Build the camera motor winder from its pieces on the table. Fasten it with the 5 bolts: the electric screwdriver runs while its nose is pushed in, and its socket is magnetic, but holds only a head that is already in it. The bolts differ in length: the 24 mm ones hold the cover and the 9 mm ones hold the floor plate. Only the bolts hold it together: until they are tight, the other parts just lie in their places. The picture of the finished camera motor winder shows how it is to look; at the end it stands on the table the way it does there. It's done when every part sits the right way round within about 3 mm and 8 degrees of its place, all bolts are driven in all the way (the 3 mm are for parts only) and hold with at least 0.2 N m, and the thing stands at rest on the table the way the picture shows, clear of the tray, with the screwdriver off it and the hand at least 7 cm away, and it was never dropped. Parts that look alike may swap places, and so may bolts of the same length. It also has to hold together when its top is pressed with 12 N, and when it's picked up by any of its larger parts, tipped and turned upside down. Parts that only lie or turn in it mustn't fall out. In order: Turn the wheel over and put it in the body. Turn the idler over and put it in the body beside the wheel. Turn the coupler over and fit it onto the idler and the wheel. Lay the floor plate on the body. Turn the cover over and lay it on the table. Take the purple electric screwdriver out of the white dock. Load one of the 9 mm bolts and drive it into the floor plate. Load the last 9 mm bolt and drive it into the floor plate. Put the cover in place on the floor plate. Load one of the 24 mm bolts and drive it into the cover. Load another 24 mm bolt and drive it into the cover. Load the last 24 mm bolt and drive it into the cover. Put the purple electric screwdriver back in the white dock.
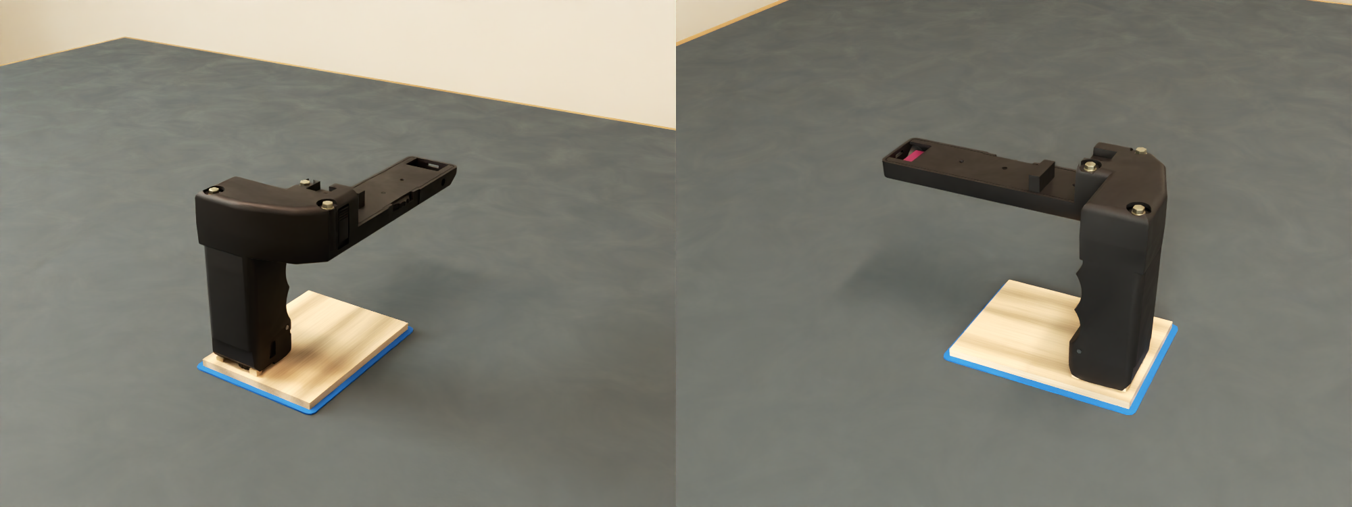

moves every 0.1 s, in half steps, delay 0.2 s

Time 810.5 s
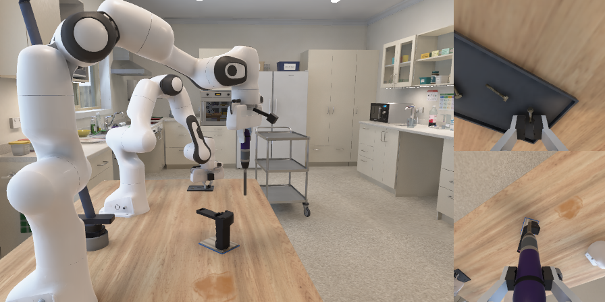C509 R515533514501600499454500411030e417465446 L472626703500600500587500550009e421484661

hold
L500500500500500500497
hold
L498500501500500500497
hold
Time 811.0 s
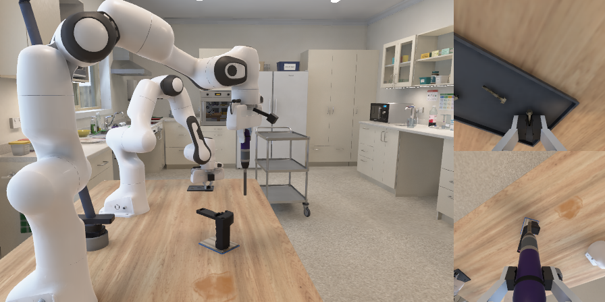C509 R515533514501600499454500411030e417465446 L472627703500600500587500550003e421485661

L500500500500500500497
hold
hold
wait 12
L500492500497496502500
L500480500495490503500
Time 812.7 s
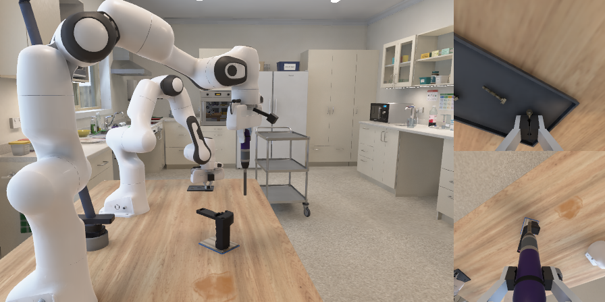C509 R515533514501600499454500411030e417465446 L472627703500600500587500549002e421485661

L500464500490482506500
L502454492485476509500
L507452472481472512500
L512460448481470514500
L517472421482468516500
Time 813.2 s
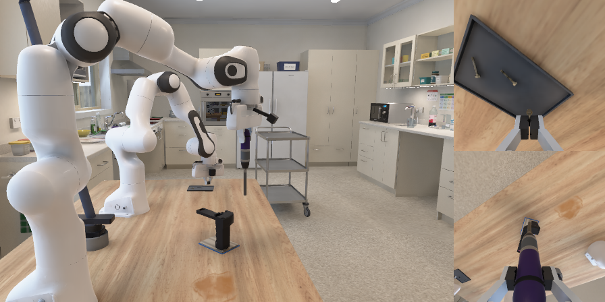C509 R515533514501600499454500411030e417465446 L472619702495599491578509562002e418481658

L523482404483468518500
L527484394484470519500
L528484396482472520500
L528484396482472520500
L528486396483470522500
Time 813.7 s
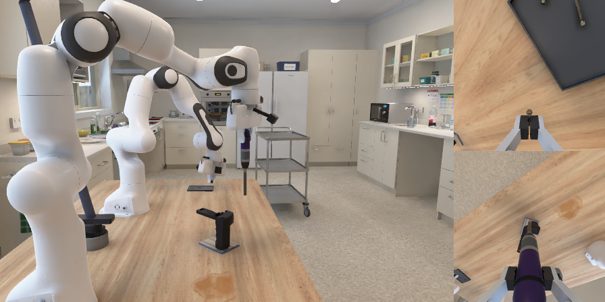C509 R515533514501600499454500411030e417465446 L477613679486595473554531578002e419476650

R500498500 L529488395485472521500
L530490397486472523500
L528490396485472526500
L527486394485474526500
L527484394487474524500e517506494
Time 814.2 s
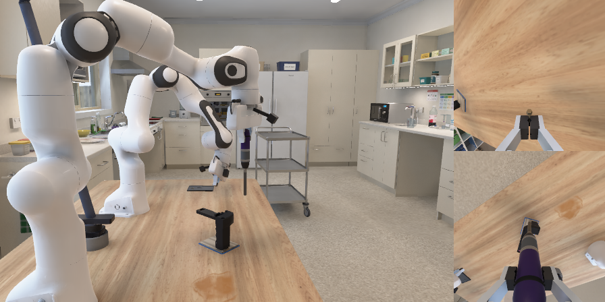C509 R515533514501600499454500411030e417465446 L485609652477586455523550584002e423476644

L528482393488474526500
L529484395487476529500
L529486395487476529500
L528486396488476531500
L528484393488478531500
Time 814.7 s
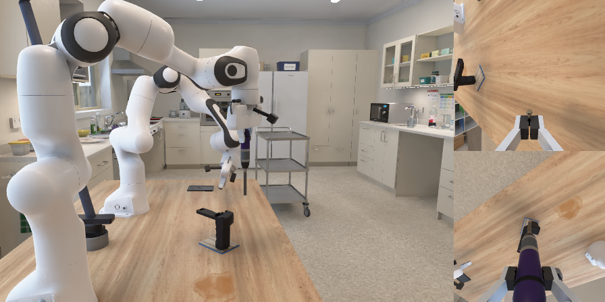C509 R515533514501600499454500411030e417465446 L492605624469574440489560579002e429477641

L530484392489480532500
L533484393489480532500
L531484394489482532500
L528486396490482534500
L528488396490482534500
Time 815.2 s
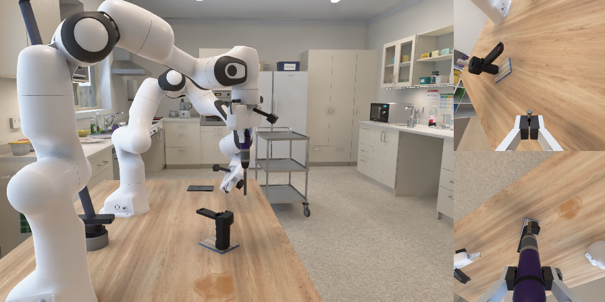C509 R515533514501600499454500411030e417465446 L500600596462557427456558568002e437482639

L529486395490484534500e540536496
L529486395493486535500
L529488395493486537500
L528488393493488537500
L527488394491488536500
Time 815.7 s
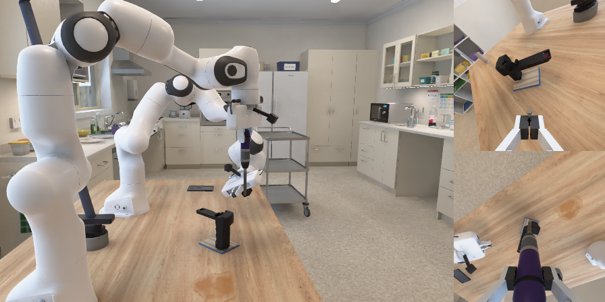C509 R515533514501600499454500411030e417465446 L508596568457539418430543557002e448490637

L527486394491490536500
L527486399493492537500
L530486400494492539500
L529486398494492536500
L519488404494496532500
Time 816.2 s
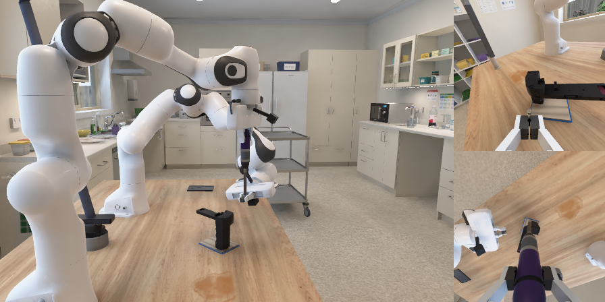C509 R515533514501600499454500411030e417465446 L515592540454518413415519549002e459502631

L508488413496496524500
L495490428498496515500
L482492441
L482496459
L486496473500500500500
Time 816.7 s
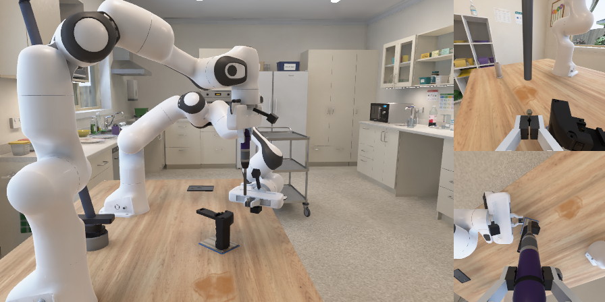C509 R515533514501600499454500411030e417465446 L518589518454504411411500546002e466512622

L495498489
hold
hold
hold
hold
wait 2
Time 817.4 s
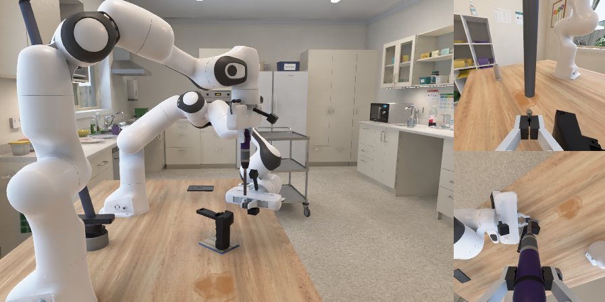C509 R515533514501600499454500411030e417465446 L515588513454504411411500546002e466512619

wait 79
L500500500500500500509
L500496500
L500492500
L500486500
L500482500500500500509
L500480500
L500480500
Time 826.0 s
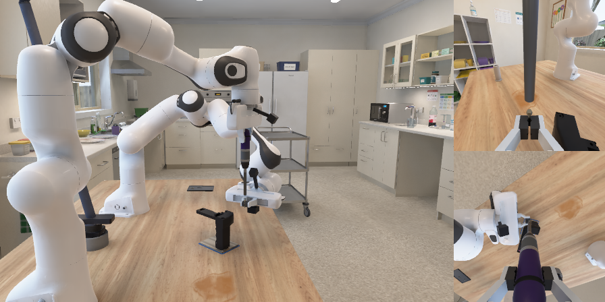C509 R515533514501600499454500411030e417465446 L515586513454504411411500546002e465511619

L500484500
L500486500
L500490500
L499490498
L499490498500500500509e500500507
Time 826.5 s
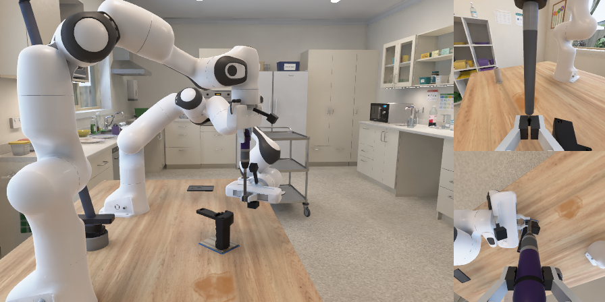C509 R515533514501600499454500411030e417465446 L515582513454504411411500546003e464508620

L499488498
L500492500
L499490498
L501492502
L501492502
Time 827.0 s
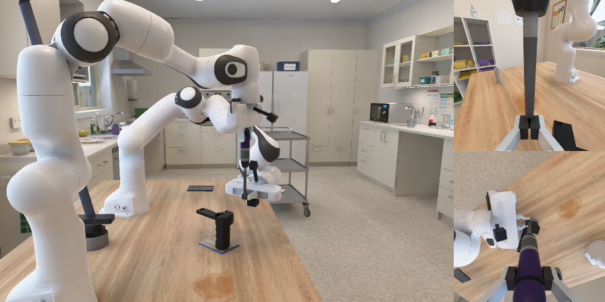C509 R515532514501600499454500411030e417465446 L515580513454505411411500546003e464507621

L502494499
hold
hold
L500496500
R500508500500500500492 L500496500
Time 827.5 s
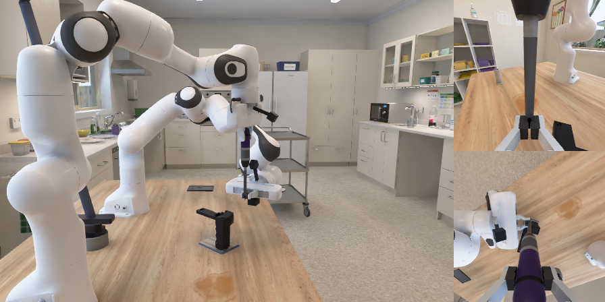C509 R515532514501600499455500411030e417465446 L515579513454504411411500546003e463507621

L500498500
hold
L499500498
L499502498
L499504498
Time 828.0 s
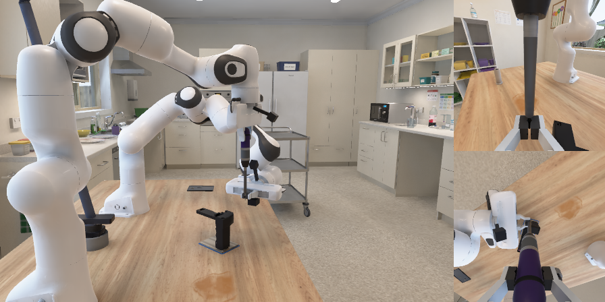C509 R515532514501600499455500411030e417465446 L515579513454505411411500546003e464507621

hold
L500502500
hold
hold
hold
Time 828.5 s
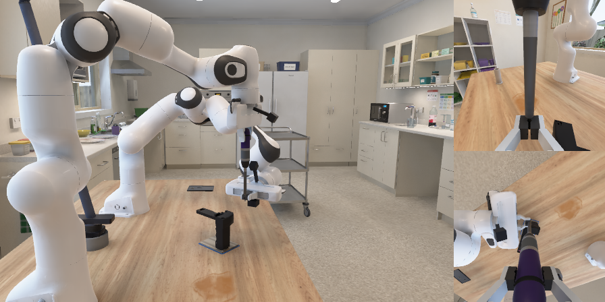C509 R515533514501600499455500411030e417465446 L515580513454504411411500546002e464508621

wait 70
L500500500500500500514
L500500500500500500512
hold
L500498500
hold
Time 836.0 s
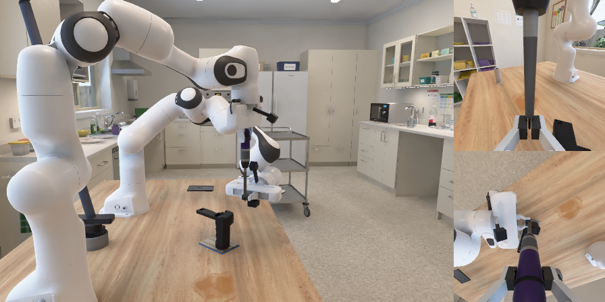C509 R515533514501600499455500411030e417465446 L515581513454505411411500546012e464508621

R500496500500500500500
R499496498 L501502502
R497496495 L503504505
R492496491 L502506511
R487498487 L499512517502500499500
R482500485 L489516523505500497494
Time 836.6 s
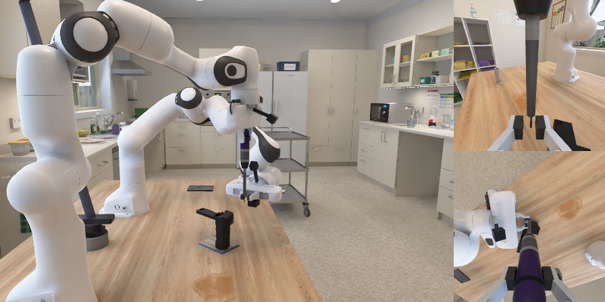C509 R515533513501600499455500411030e416465446 L515581513454504411411500546014e464508621

R471508487 L475520527511500495500
R461516494 L461520529515500493500
R454522502 L454522528518500491497
R453526503 L453522527518500491500
R453526503 L457522522515500491500
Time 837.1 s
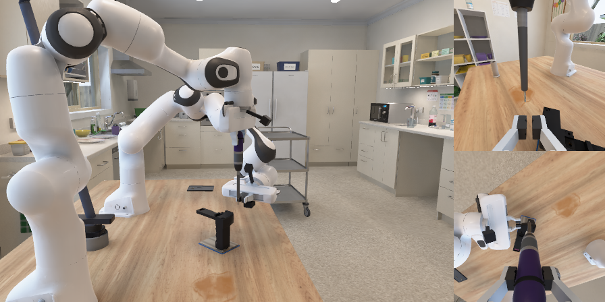C509 R508535510501600500454500411030e409464445 L510585519455512412411500546007e461503623

R459526502 L463522513512500493500
R471522502 L473522498508502498500
R481520500 L481520488504502500500
R491514501 L489518486
R498508501 L495514491
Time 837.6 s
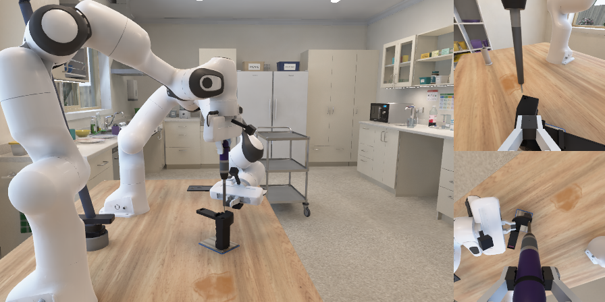C509 R498542511501600499454500411030e400463445 L500591523456525414411500545000e456495622

L497512495
L500510496
L501506497
L500504500
hold
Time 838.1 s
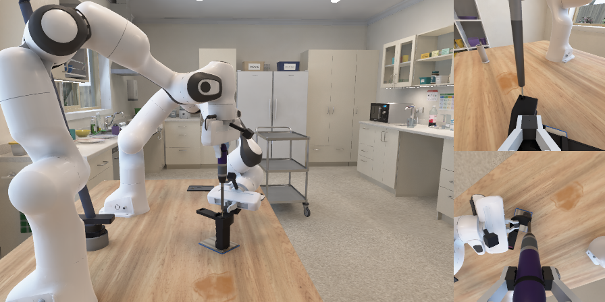C509 R496545511501600499455500411030e400464445 L498595521456526414411500545000e457497621

hold
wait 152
R500500500
R500504500
R501508497
R501508497
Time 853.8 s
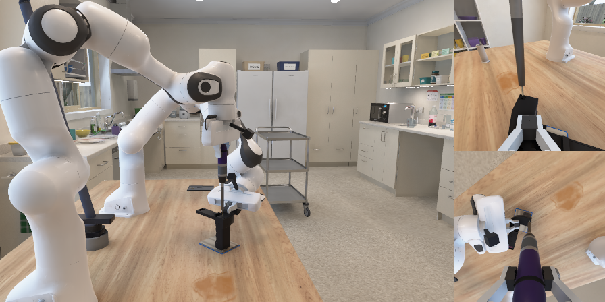C509 R497545511501600499455500411030e400464445 L499595521456526414411500545000e457497621

R502506499
R500504500
R500504500
R500502500
R500502500
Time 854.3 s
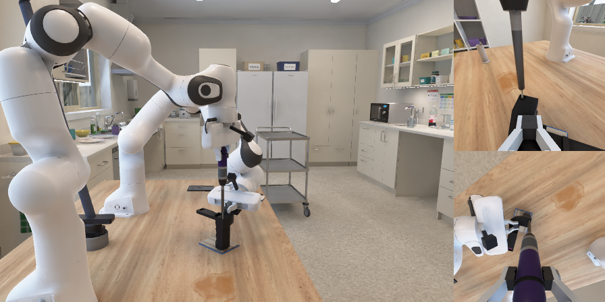C509 R497547511501600499455500411030e401464445 L499595521456526414411500545000e457497621

hold
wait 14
R501500502
R501496502
R500492500
R500490500
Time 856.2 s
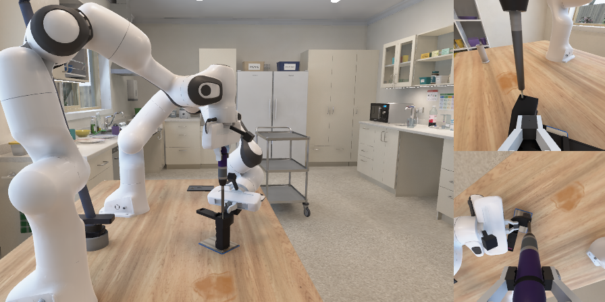C509 R497547511501600499455499411030e401464445 L499595521456526414411500545000e457497621

hold
R501496502
hold
hold
hold
hold
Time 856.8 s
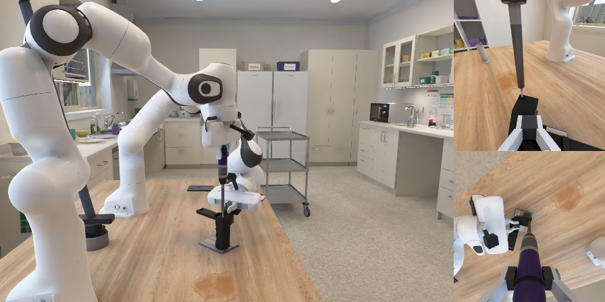C509 R497546511501600499455500411030e401464445 L499595521456526414411500545000e457497621

hold
hold
hold
hold
hold
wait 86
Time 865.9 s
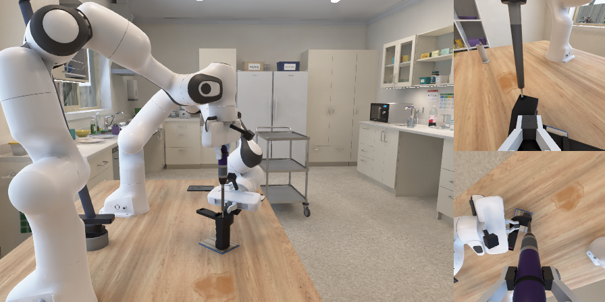C509 R497546511501600499455500411030e401464445 L499595521456526414411500545000e457497621

hold
hold
hold
hold
hold
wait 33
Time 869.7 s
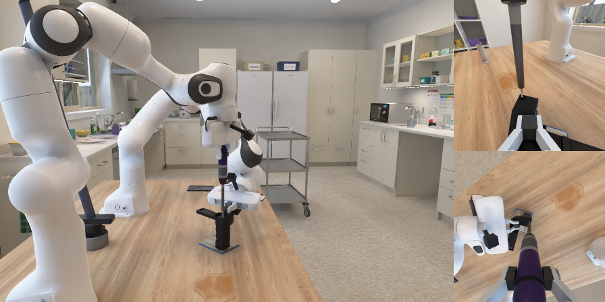C509 R497546511501600499455500411030e401464445 L499595521456526414411500545000e457497621

hold
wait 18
R499500498
R500502500
R500504500
R500504500
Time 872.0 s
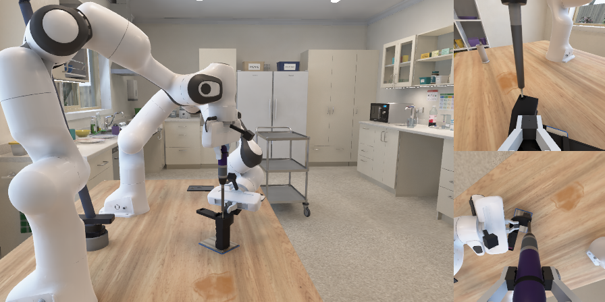C509 R497546511501600499455500411030e401464445 L499595521456526414411500545000e457497621

R500504500
hold
R500502500
hold
hold
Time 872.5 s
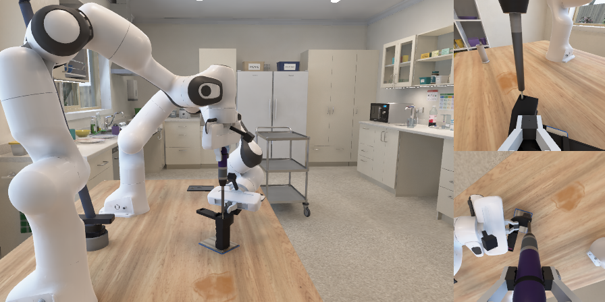C509 R497547511501600499455500411030e401464445 L499595521456526414411500545000e457497621

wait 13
R500502500
R500506500
R500510500
R500512500
R500514500
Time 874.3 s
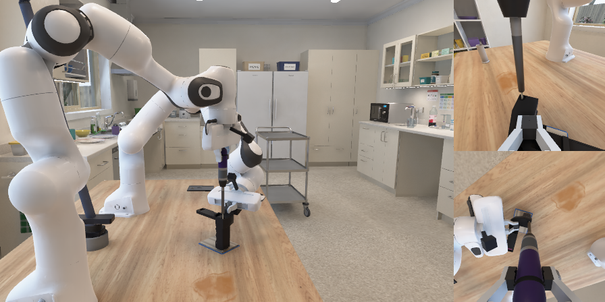C509 R497548511501600499455500411030e402464445 L499595521456526414411500545000e457497621

R500512500
R500508500
R500508500
R500510500
R500510500
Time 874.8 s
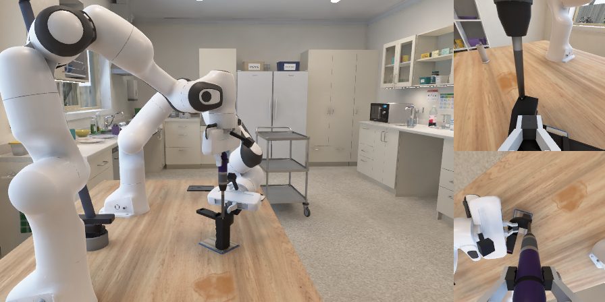C509 R497551511501600499455500411030e403464446 L499595521456526414411500545000e457497621

hold
R500508500
R500510500
hold
hold
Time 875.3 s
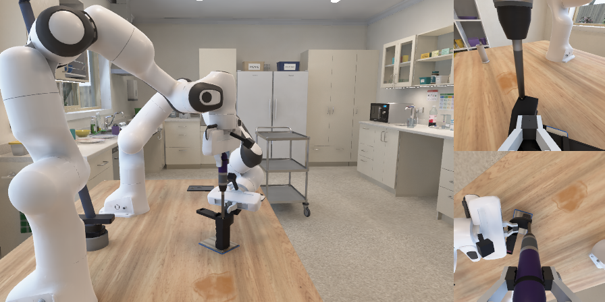C509 R497552511501600499455499411030e404464446 L499595521456526414411500545000e457497621

R499510498
hold
hold
hold
hold
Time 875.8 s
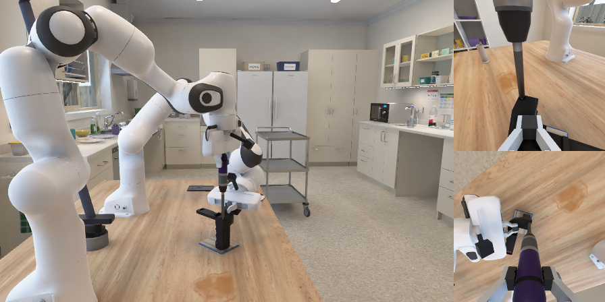C509 R497553511501600499455499411030e404464446 L499595521456526414411500545000e457497621

R500510500
hold
hold
R499510498
hold
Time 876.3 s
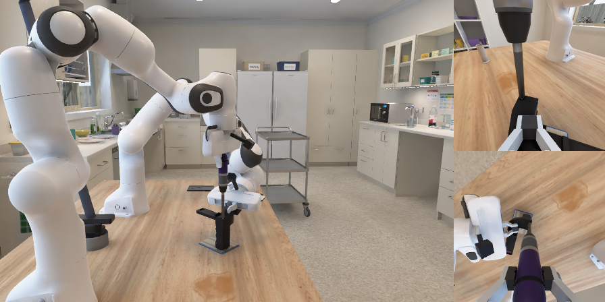C509 R497553511501600499455499411030e404464446 L499595521456526414411500545000e457497621

hold
hold
hold
hold
hold
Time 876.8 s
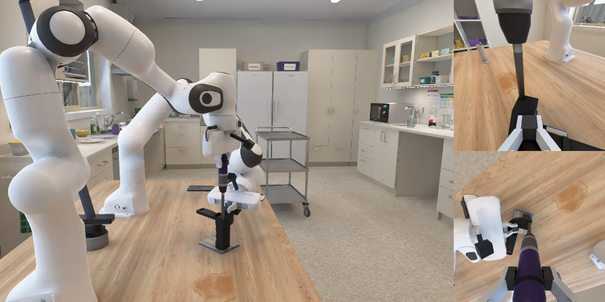C509 R497553511501600499455499411030e404464446 L499595521456526414411500545000e457497621

hold
Re507500493
R500510500
hold
hold
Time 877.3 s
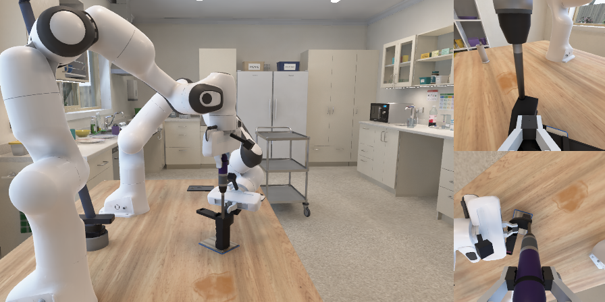C509 R497553511501600499455499411030e404464445 L499595521456526414411500545000e457497621

R499510498
hold
hold
hold
hold
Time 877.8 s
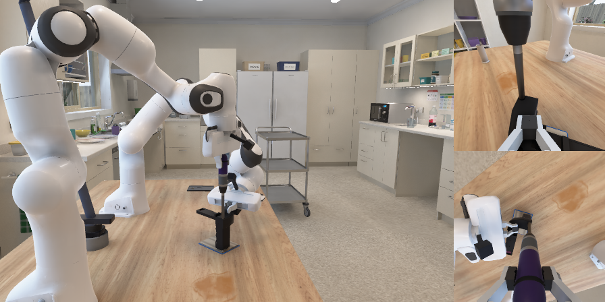C509 R497553511501600499455499411030e405464445 L499595521456526414411500545000e457497621

R500510500
hold
R499510498
hold
hold
